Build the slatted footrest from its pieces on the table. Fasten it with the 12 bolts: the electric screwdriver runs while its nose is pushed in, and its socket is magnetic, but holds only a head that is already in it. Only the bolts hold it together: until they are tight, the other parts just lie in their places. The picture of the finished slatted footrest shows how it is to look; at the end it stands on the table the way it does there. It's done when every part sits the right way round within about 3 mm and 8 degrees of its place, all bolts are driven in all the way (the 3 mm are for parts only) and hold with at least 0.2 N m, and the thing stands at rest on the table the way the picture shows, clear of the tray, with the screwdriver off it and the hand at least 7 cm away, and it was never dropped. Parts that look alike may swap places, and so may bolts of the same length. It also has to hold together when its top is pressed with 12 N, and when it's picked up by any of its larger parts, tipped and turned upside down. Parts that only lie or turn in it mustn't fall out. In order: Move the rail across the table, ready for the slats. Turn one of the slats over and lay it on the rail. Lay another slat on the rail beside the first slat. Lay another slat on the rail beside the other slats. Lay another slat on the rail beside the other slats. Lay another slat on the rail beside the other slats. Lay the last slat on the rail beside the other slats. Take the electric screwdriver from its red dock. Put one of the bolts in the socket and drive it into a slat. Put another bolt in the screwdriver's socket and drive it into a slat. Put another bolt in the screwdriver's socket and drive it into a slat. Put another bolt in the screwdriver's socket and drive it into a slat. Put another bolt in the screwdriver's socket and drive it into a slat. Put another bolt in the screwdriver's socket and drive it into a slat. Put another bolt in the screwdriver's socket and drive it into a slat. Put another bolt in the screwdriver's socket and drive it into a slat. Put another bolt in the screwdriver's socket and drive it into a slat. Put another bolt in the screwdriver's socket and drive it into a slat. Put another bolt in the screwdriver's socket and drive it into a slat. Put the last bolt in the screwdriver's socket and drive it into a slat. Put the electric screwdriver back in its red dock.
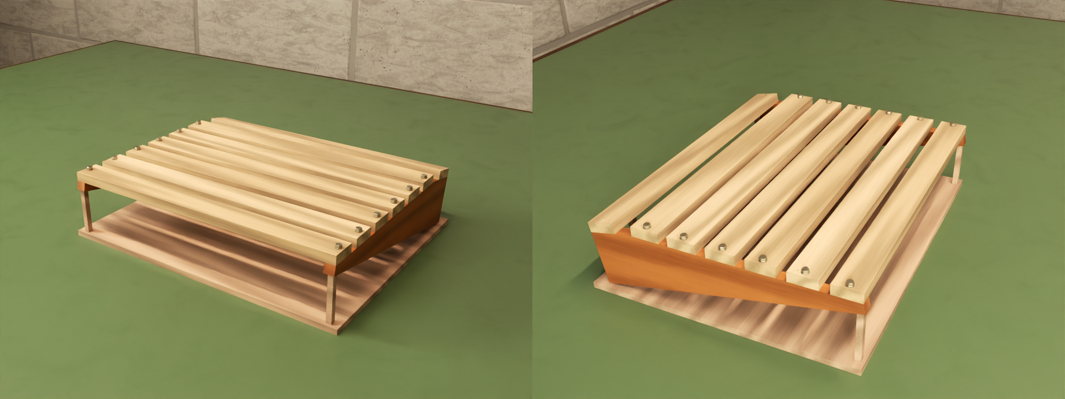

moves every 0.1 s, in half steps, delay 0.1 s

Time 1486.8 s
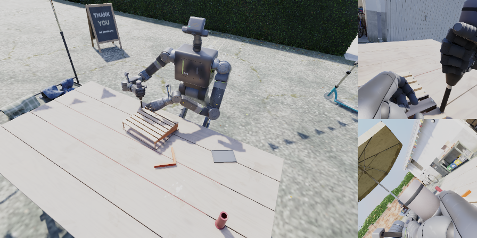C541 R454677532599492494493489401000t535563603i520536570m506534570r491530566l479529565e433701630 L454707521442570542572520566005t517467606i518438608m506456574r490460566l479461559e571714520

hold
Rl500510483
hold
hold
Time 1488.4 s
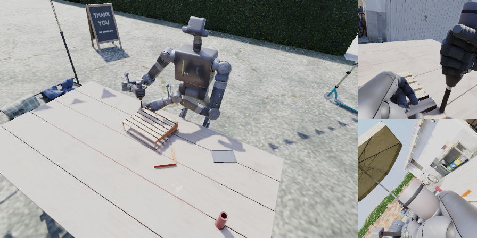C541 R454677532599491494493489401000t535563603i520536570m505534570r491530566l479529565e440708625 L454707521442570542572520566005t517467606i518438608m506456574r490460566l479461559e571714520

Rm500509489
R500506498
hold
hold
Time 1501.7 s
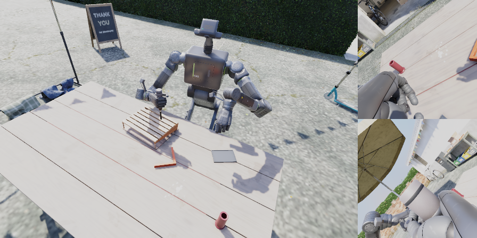C541 R498659480600490501500491400000t535563603i520536570m505534570r491530566l479529565e458707572 L568684437501600498540502592005t517467606i518438608m506456574r490460566l479461559e639673485

B493565533
Rm500509489 B493566533
B494565532
B494562531
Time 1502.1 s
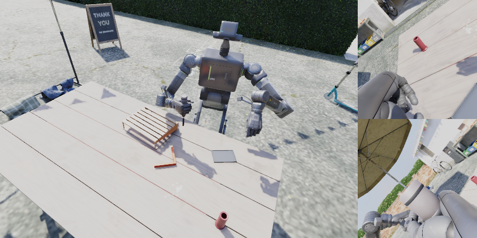C541 R539659467599490511510491401000t535563603i520536570m505534570r491530566l479529565e493707553 L614684432501600498530502595005t517467606i518438608m506456574r490460566l479461559e683673487

B494558529
B495552526
B496544522
B497535518
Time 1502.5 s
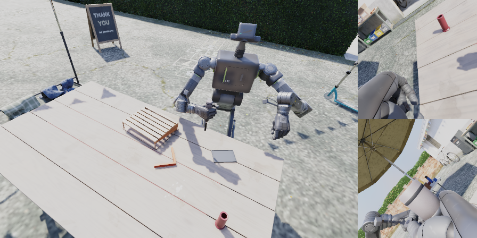C541 R570659460598490519518491402000t535563603i520536570m505534570r491530566l479529565e517707542 L647684431500600498522502598005t517467606i518438608m506456574r490460566l479461559e711673491

R493498502l500510482 B498525512
Rr499513486 B499515507
B501505505
B505503513
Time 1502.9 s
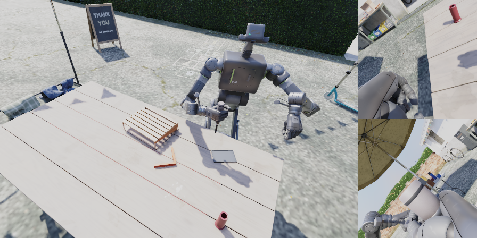C541 R580659458597490521521491403000t535563603i520536570m505534570r491530566l479529564e524707539 L658684431500600498520502598005t517467606i518438608m506456574r490460566l479461559e720673493

B512506527
B520510543
B526514557
B530518567
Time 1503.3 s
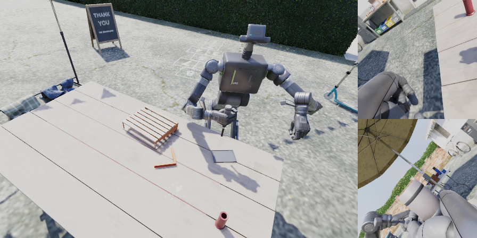C541 R595659447594490532531491406000t535563603i520536570m505534570r491530566l479529564e531707520 L675683429501600498508502600005t517467606i518438608m506456574r490460566l479461559e731673498

Ri502510486 B532520571
B532519572
B530518569
B526515561
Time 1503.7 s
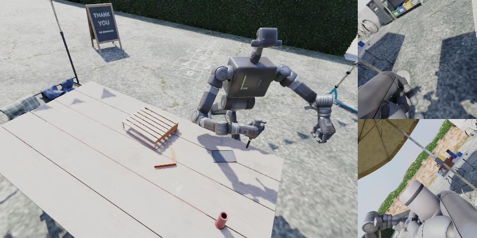C541 R628659429585490551551491414000t535563603i520536570m505534570r491530566l479529564e550707489 L710684429501600499487502599005t517467606i518438608m506456574r490460566l479461559e750673508

B521512549
B515509534
B509505519
hold
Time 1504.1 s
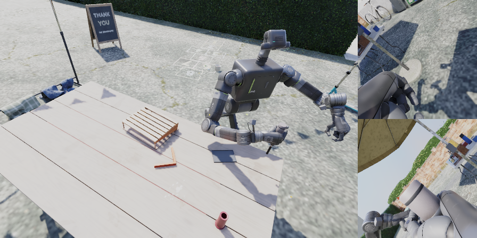C541 R646659424579490560560491420000t535563603i520536570m505534570r491530566l479529564e562707475 L728684432501600499477502597005t517467606i518438608m506456574r490460566l479461559e759673516

hold
Rl500510483
hold
Rm500509490
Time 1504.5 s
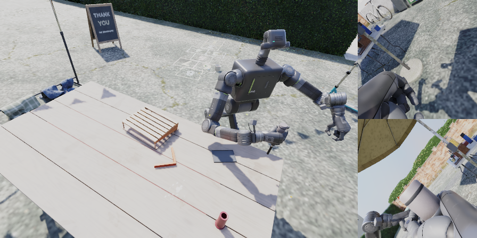C541 R645659425579490560560491420000t535563603i520536570m505534570r491530566l479529564e562707475 L727683433502600499477502597005t517467606i518438608m506456574r490460566l479461559e759673516

hold
Ri501510486
Rr498513486
hold
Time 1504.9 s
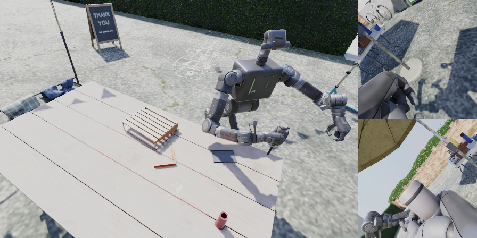C541 R646659424579490560560491420000t535563603i520536570m506535570r491530566l479529564e562707475 L728684432502600499477502597005t517467606i518438608m506456574r490460566l479461559e759673515

hold
hold
hold
hold
Rm500509489
hold
hold
hold
hold
hold
hold
Rl499510483
hold
hold
hold
Rl500510483
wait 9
Rr499513487
hold
hold
hold
hold
Rm499509489
Ri502510486
hold
hold
hold
Rr498512486
hold
Rm500509489
hold
hold
hold
hold
hold
hold
Rm500509488
hold
Ri501510486
Rr499513486
B502499500
B510493500
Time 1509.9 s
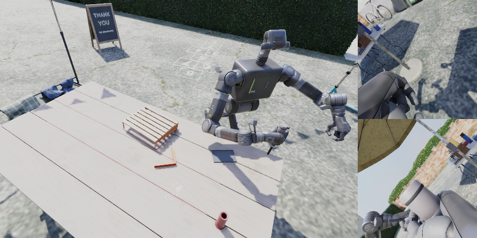C541 R646659424579490560560491420000t535563603i520536570m505534570r491530566l479529564e562707475 L728684432502600499477502597005t517467606i518438608m506456574r490460566l479461559e759673515

B522485499
B530480499
B528482499
Rm500509489 B516489499
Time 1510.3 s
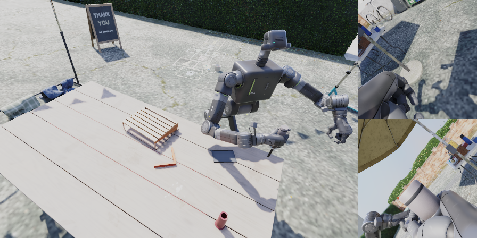C541 R643659417579490560559491420000t535563603i520536570m505534570r491530566l479529564e559707466 L725683424501600498477502597005t517467606i518438608m506456574r490460566l479461559e756673506

hold
hold
hold
hold
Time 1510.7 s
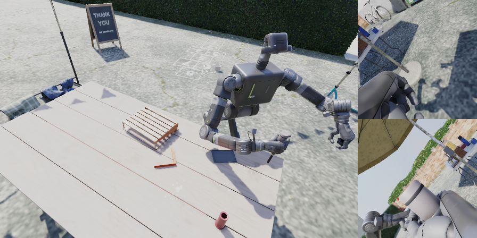C541 R641659412579490560559491420000t535563603i520536570m506534570r491530566l479529564e557707462 L723683420502600498477502597005t517467606i518438608m506456574r490460566l479461559e755673502

Rl501510483
hold
Rl500510483
hold
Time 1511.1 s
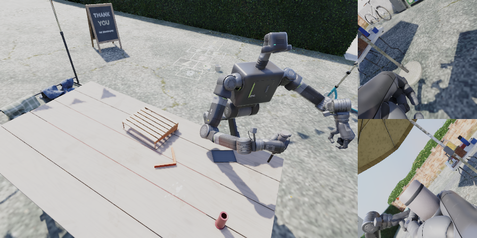C541 R641660410579490560559491420000t535563603i520536570m506534570r491530566l479529565e557707461 L723684418502600499477501597005t517467606i518438608m506456574r490460566l479461559e754673502

hold
hold
hold
hold
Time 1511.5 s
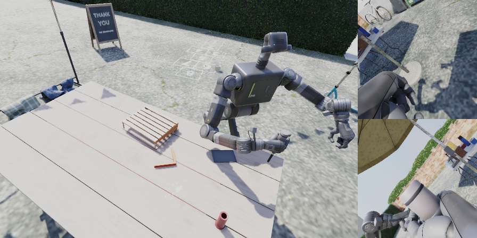C541 R641659411579490560559491420000t535563603i520536570m506534570r491530566l479529564e557707461 L723684419502600499477502597005t517467606i518438608m506456574r490460566l479461559e754673502

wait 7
Rl499510483
hold
Rr498512485
hold
Rl500510483
hold
hold
hold
hold
Rr499513486
hold
Ri502510487
hold
R496496499
R490496491498504501500
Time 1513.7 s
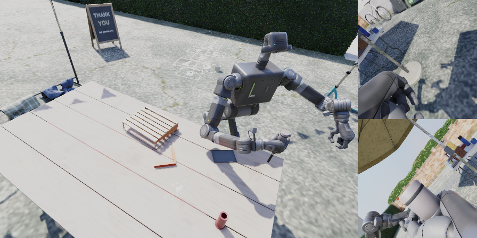C541 R641659411579490560559491420000t535563603i520536570m506534570r491530566l479529564e557707461 L723684419502600499477502597005t517467606i518438608m506456574r490460566l479461559e754673502

R478496480498510501500
R462498462500518502500
R448500446500522502500
R435500432498528501500
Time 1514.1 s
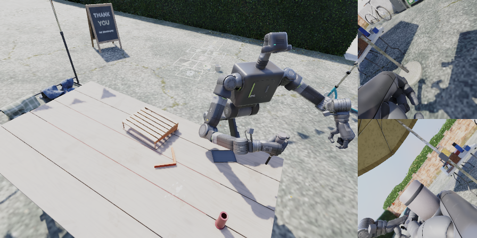C541 R636659405584490553552491415000t535563603i520536570m506534570r491530566l479529564e556707462 L723684419502600499477502597005t517467606i518438608m506456574r490460566l479461559e754673502

R428502424498532501500
R425502421498534501500
R423502421500534502500
R425502421500534502500
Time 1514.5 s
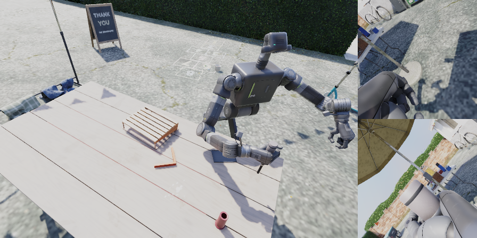C541 R620661386595491531530491405000t535563603i520536570m506534570r491530566l479529564e550705462 L723684419502600499477502597005t517467606i518438608m506456574r490460566l479461559e754673502

R425502419500536502500
R429502420498536501500
R429504420498534501500
R429502422500534502500
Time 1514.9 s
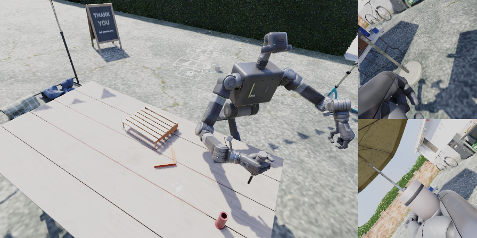C541 R605662368599491508507490401000t535563603i520536570m506534570r491530566l479529564e549702460 L723684419502600499477502597005t517467606i518438608m506456574r490460566l479461559e754673502

R428500424500536502500
R426498424500536502500
R427500422499536504500
R427500420499534504500r498513487
